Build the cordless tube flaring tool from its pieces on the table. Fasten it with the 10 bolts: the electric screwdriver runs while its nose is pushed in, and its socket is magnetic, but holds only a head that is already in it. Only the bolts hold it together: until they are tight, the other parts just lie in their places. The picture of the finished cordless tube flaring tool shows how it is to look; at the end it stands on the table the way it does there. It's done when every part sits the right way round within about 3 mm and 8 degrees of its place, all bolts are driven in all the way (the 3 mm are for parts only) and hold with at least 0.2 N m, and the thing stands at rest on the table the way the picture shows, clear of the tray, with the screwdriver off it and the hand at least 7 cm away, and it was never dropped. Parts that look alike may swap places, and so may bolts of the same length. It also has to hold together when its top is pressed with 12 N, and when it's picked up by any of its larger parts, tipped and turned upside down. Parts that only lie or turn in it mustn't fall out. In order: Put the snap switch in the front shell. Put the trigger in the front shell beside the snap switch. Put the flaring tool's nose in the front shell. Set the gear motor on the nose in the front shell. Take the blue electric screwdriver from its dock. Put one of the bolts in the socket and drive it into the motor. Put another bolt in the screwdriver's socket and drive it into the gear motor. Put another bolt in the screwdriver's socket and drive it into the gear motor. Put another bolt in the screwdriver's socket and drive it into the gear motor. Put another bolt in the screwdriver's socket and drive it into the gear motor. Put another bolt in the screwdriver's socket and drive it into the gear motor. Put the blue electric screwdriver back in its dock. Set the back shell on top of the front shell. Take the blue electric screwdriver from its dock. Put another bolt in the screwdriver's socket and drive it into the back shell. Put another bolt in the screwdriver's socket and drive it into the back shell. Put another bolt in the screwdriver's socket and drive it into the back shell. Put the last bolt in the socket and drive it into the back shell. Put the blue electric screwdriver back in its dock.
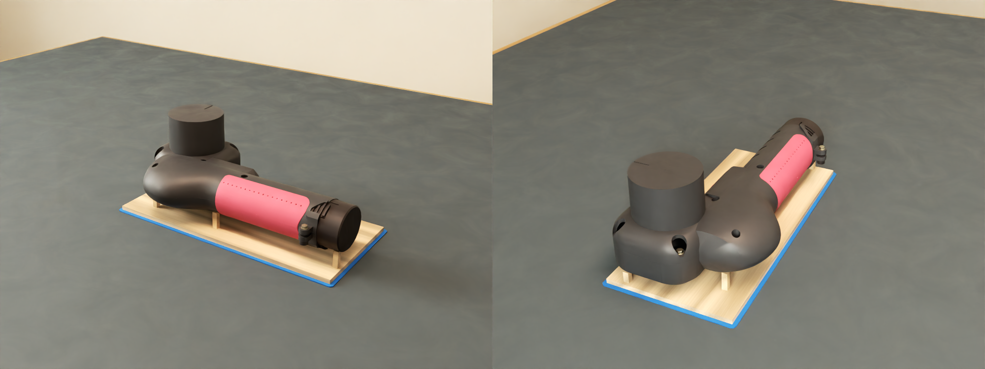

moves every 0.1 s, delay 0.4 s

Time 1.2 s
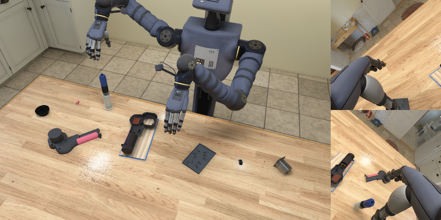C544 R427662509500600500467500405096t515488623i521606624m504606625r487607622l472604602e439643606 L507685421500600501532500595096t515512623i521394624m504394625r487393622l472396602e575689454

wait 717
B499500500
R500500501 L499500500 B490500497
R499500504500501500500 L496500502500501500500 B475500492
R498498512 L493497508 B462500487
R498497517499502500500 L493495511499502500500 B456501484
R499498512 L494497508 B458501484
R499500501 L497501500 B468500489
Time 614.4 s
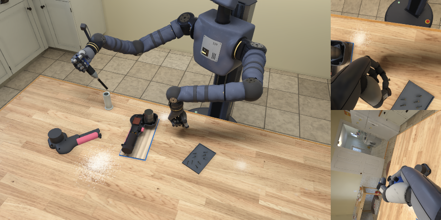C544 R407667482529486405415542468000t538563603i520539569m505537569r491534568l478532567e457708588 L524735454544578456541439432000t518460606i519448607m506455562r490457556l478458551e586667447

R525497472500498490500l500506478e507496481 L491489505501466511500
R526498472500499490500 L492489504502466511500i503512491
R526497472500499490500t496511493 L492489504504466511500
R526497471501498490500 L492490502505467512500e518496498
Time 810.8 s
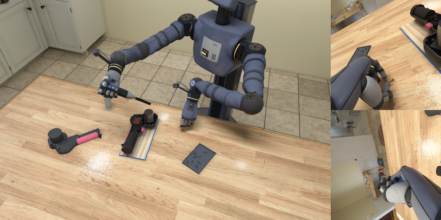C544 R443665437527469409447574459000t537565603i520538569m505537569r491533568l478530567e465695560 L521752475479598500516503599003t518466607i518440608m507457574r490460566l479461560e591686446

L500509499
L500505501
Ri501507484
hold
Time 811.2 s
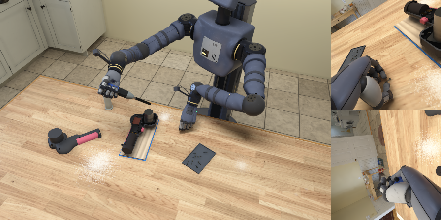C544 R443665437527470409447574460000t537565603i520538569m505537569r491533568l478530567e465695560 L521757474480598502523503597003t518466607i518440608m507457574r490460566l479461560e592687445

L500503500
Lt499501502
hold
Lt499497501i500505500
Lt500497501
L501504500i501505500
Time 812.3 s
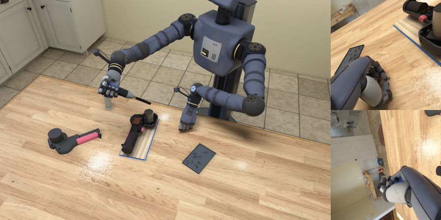C544 R443664437527469409447574459000t537565603i521538568m505537569r491533568l478530567e465695560 L521758474480598502524503597000t518464606i519445608m507457574r490460566l479461560e593688446

Ri499507485m500507483 Lt501486493i502511492l501500497
Lm500500497r500500497
L500500499t501488495i502510494m500500497r500500497l501499498
L500496499t501491496i502508495m500500497l500500498e499495499
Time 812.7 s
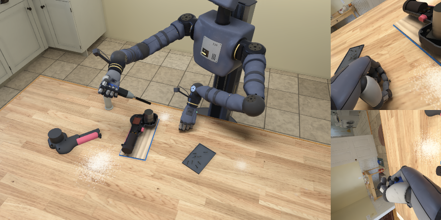C544 R443664437527469409447574459000t537565603i520538569m505537569r491533568l478530567e465695560 L521758474480598502524503597000t518463605i520449607m507457573r490460565l478461559e593688446

L499492500t500494498i501506497m500500497r500500497l500500498
Rt497509495l501509478 L499488501t501494497i502507495m500500497r500499497l500500498
Ri501507484 L499486501t501493497r500499498l500499498
L500489500t501491496i502509494m500499498r500499499
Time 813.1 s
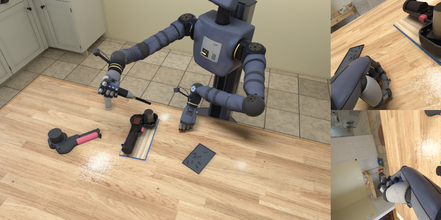C544 R443664437527469409447574459000t536565602i519538569m505537569r491533568l478530567e465695560 L521758474480598502523503597000t518461605i520449607m507457569r490460562l479460556e593688446

L501493500r500499499l500499499
Lt501491495i502510493
Rl500508478 Lt501490495i502511493
Li502511492
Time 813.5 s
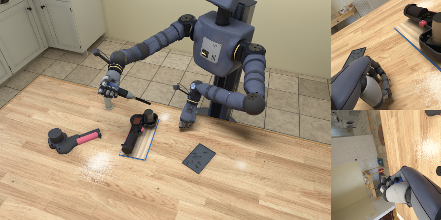C544 R443664437527469409447574459000t536565602i520538569m505537569r491533568l478530567e465695560 L520753474480598502523503597000t518461605i519449607m507456566r490459559l479460553e593685445

Lt501489494i502512492m500500499r500499499l500500499
Lt501488493i502512491
Rt498509494 Ll500499499
Rl500508478 Lt502487492i503513490m500500499r500500499
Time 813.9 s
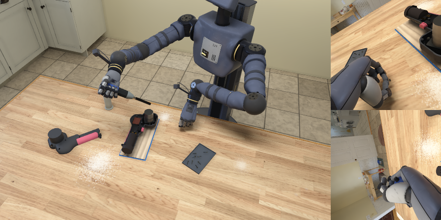C544 R443665437527470409447574459000t536565603i520538569m505537569r491533568l478530567e465695560 L521752474480598502523503597000t518461606i520449608m507456565r490458558l479459553e593685445

hold
L500499500m500499499l500500499
L498495498502500502500r499499499
L496488494504499505500
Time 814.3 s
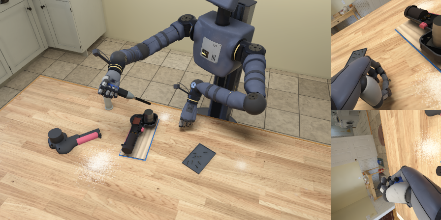C544 R443665437527470409447574460000t536565602i520538569m505537569r491533568l478530567e465695560 L521752474480598502523503597000t518461606i519449608m507455564r490457557l478458552e593685445

L494478490507497509500e521489496
Re499497502 L492470486510496512500i503512491
L489464482513495514500
L487461479515495516500
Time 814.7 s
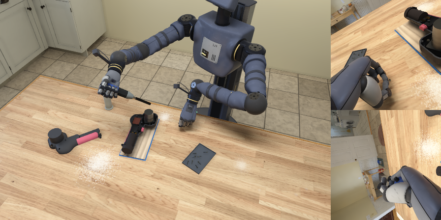C544 R443665437527470409447574459000t536565602i520538569m505537569r491533568l478530567e465695560 L519750473477597505523501597000t518461606i519450608m507455563r490457556l478458551e596684444

L487461479515495517500
L487463480514495516500
L489468484512495514500e519494501
L492473488510496511500
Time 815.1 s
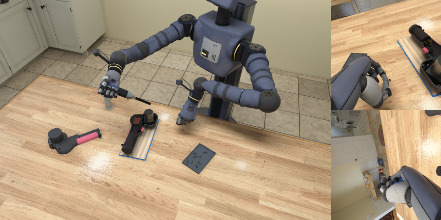C544 R443664437527469409447574459000t536565602i520538569m505537569r491533568l478530567e465695560 L514734466456588520517486598000t518461606i519450608m507455563r489457556l478458551e609679443

L496480492507497508500
L498487495504498505500
L499493497502499503500
L499497500
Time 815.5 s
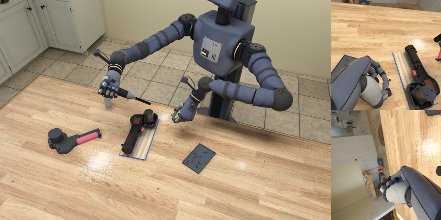C544 R443664437527469409447574459000t536565602i520538569m505537569r491533568l478530567e465694561 L508719459438572531514472595000t518461606i519450607m507455563r489457556l478458551e618677444

hold
hold
hold
hold
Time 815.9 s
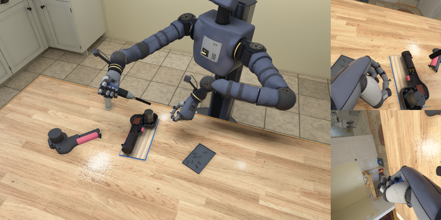C544 R443665437527470409447574460000t536565602i520538569m505537569r491533568l478530567e465694561 L507716457434567533514468594000t518461606i519450607m507455563r489457556l478458551e620677444

hold
hold
hold
hold
hold
hold
Rm500507484
hold
hold
hold
hold
hold
hold
Ri500507485
hold
hold
hold
hold
Rt497509495
hold
hold
hold
hold
hold
hold
Li503512492
Rt497510494
hold
hold
hold
hold
hold
Rt498510493
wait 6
Rm499507483
hold
R501499501i500507484
R506500503499499499500
R513502505496498500500
R521504507493497501500
R528505509490495502500t497509494
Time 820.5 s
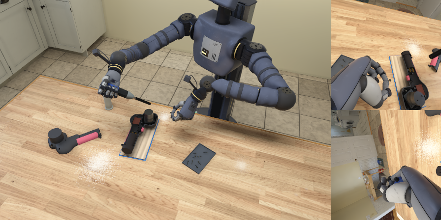C544 R443665437527470409447574459000t537565602i520538569m505537569r491533568l478530567e465694561 L507716457434567533514468594000t518461606i519450608m507455563r489457556l478458551e620677444

R532506510488494502500m500507483
R532508509488495502500
R528508507492496502500
R522508504496497501500
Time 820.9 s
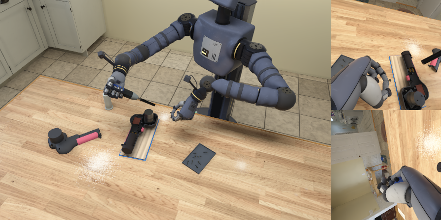C544 R452666440532460414448569449000t536565602i520538569m505537569r491533568l478530567e465703564 L507716457434567533514468594000t518461606i519450608m507455563r489457556l478458551e620677444

R515507501498498500500
R511506500
R507502500
Rl499508478
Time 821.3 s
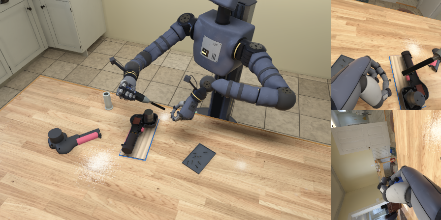C544 R463669443538451421449560438000t536565602i520538569m505537569r491533568l478530567e468712567 L507716457434567533514468594000t518461606i519450608m507455563r489457556l478458551e620677444

hold
hold
hold
hold
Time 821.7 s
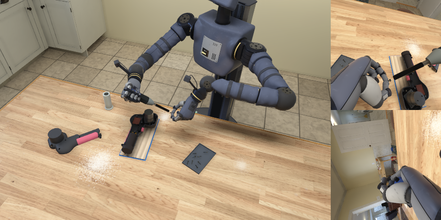C544 R467672443539450423450559437000t536565602i520538569m505537569r491533568l478530567e470716567 L507716457434567533514468594000t518461606i519450608m507455563r489457556l478458551e620677444

Rl500509478
hold
hold
hold
hold
hold
hold
Rl500509478
Li503511492
Rt498509495
hold
Rm500507484
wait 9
Ri501507485
hold
Lt502486491
hold
hold
hold
Ri500507485 L501499500
Rt497510493 L500496500
L499494500
L498495500
L497496500
L497497501
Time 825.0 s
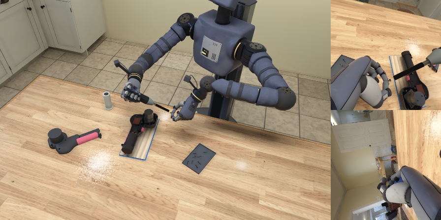C544 R467672443539450423450559437000t537565603i520538568m505537569r491533568l478530567e470716567 L507715457434567533514468594000t518461606i519450608m507455563r489457556l478458551e620677444

Ri499507485 L498497501
L498498500
Rt497509495 L499499500499500500500
L500499500496498500500
